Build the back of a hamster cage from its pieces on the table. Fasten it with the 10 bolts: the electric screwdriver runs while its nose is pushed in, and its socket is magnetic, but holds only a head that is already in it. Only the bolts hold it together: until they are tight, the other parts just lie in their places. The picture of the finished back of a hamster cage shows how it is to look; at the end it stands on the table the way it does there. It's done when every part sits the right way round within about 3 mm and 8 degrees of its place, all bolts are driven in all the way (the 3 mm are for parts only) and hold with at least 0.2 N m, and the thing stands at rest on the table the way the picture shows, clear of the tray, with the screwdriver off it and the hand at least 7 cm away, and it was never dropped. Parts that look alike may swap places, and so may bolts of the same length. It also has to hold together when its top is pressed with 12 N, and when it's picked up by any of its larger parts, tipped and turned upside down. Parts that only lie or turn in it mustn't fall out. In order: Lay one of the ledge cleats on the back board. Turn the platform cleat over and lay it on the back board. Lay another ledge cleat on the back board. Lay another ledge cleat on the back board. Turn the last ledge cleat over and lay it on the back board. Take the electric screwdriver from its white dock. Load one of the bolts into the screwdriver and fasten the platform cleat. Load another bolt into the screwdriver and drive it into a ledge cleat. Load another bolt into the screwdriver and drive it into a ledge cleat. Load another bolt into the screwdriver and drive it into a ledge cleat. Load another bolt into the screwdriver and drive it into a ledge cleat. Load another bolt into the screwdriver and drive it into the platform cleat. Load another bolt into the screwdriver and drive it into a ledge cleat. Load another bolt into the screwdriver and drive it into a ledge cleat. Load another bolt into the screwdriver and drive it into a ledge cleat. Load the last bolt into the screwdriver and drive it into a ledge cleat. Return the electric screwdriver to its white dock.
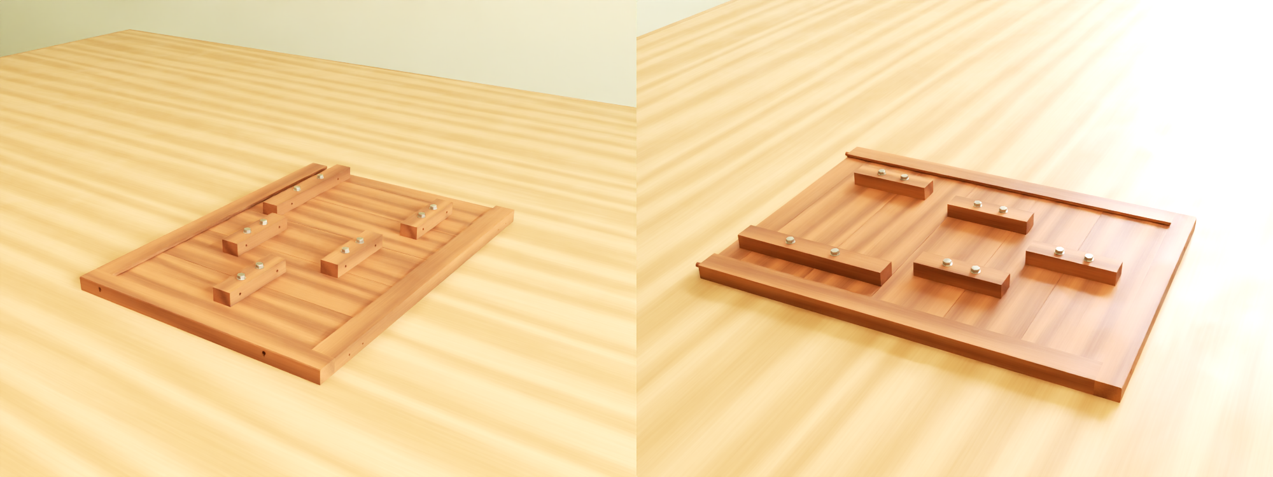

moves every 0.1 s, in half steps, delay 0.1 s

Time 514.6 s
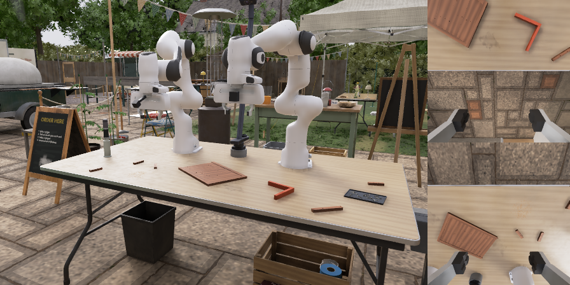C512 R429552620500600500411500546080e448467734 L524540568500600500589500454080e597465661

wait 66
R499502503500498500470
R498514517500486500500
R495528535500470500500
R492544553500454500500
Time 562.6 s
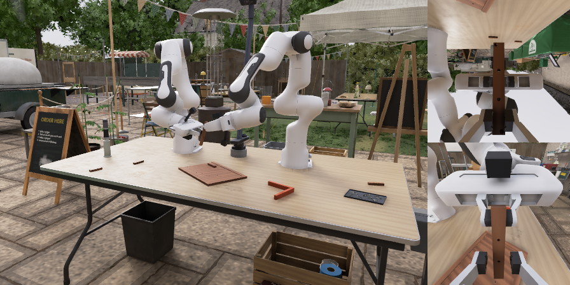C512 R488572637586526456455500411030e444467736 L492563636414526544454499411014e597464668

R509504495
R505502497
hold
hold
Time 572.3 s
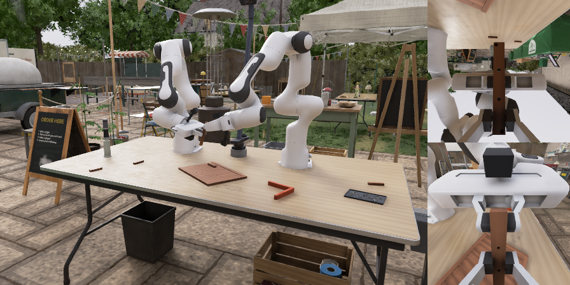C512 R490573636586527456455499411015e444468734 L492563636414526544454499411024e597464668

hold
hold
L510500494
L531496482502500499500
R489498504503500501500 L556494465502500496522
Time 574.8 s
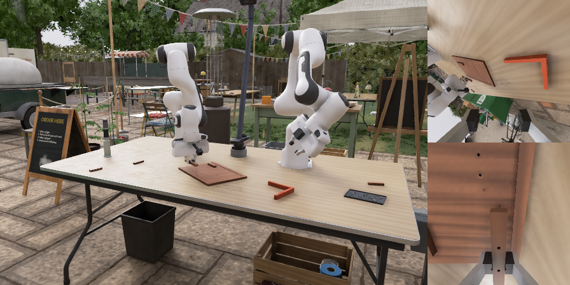C512 R472616658501600499414500449015e450473722 L590581592443578528527549417050e613462668

R499520503 L605526485506476471500
L606526487505474472500
L609526492503474473500
L609526497503474473500
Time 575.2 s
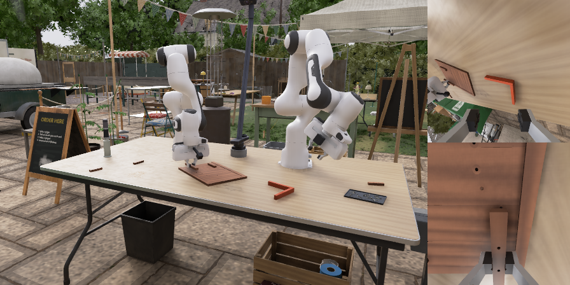C512 R472620658501600499414500449015e450476718 L612586590455586522550545426050e616462667

L608524502503474473500
L606524503501474474500
L607524505499472475500
L606526510499472475500
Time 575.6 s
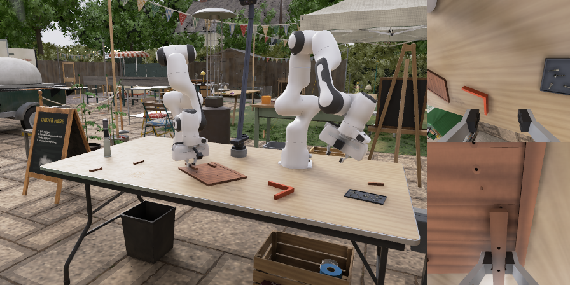C512 R472620658501600499414500449015e450476718 L634591591467593516571536439050e620463665

L609526516498472476500
L608526518496474477500
L605522525496474477500
L600520532497474479500
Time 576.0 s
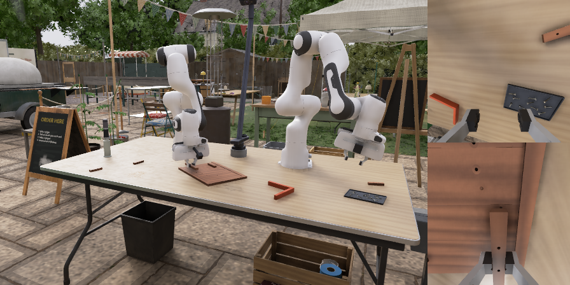C512 R472620658501600499414500449015e450476718 L659597595482598509588521456050e625464662

L597522536495472480500
L597524536493474481500
L591522533493476481500
L582518529493478483500
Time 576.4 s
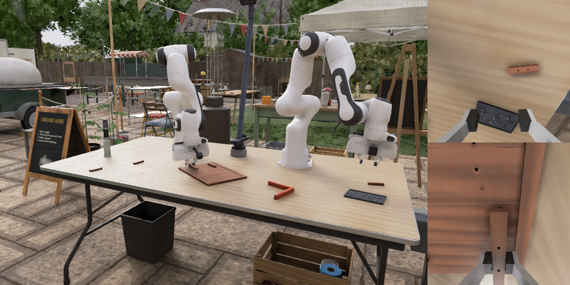C512 R472620658501600499414500449015e450476718 L679601603494600503596507473050e630465660

L561512522496484489500
L543506514498490492500
L522502506499494494500
hold
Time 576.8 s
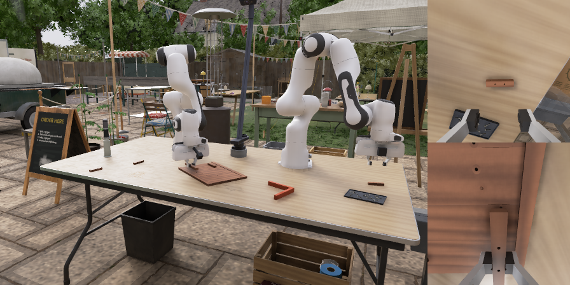C512 R472620658501600499414500449015e450476718 L688603606499600500598501482050e632467658

hold
L500500500
hold
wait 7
R500504500
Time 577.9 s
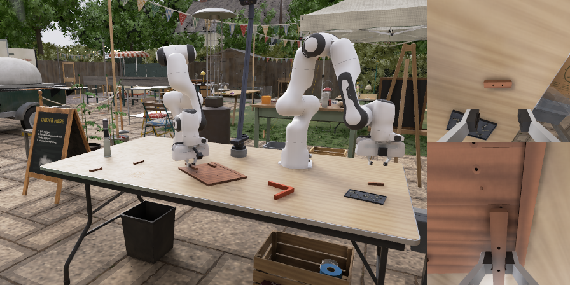C512 R472620658501600499414500449015e450476718 L689603606500600500598500482050e632467658

R500508500
R501510502500498500500
R503510501
R503510501
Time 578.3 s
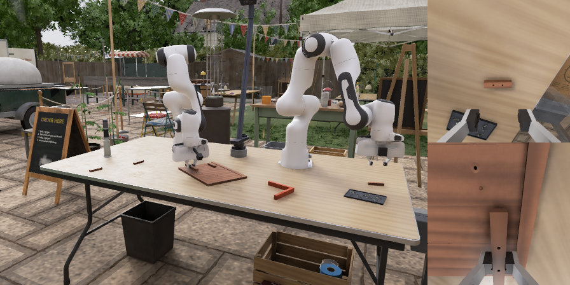C512 R472621658501600499414500448015e450477717 L689603606500600500598500482050e632467658

R500508500
R500504500
R500502500
R500502500
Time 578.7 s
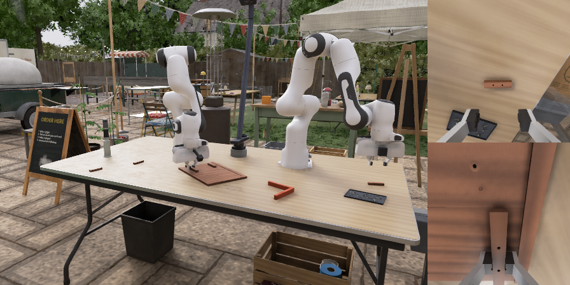C512 R472623658501600499414500448015e450478715 L689603606500600500598500482050e632467658

R500504500
hold
R501504502
hold
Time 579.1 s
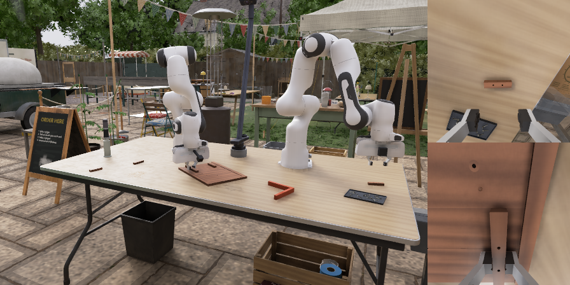C512 R472623658501600499414500448015e451478715 L689603606500600500598500482050e632467658

hold
hold
hold
hold
hold
hold
hold
hold
hold
hold
hold
R498504501
hold
R497504502
hold
R498504504
hold
hold
hold
R498504501
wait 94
R499504503498500501515 L500500500498498501484
R499504503498500501511 L502502499500484504500
